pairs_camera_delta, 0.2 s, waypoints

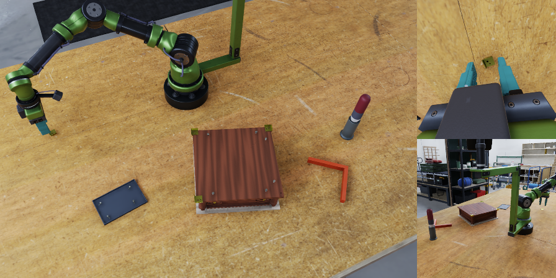R -567 -46 1303, -2 58 82, -43 -74 52, 40. Camera 1097, 1 -58 -81

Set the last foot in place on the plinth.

position x=+2 y=-1 z=+1 rotation rx=-0.1 ry=+9.0 rz=+12.6
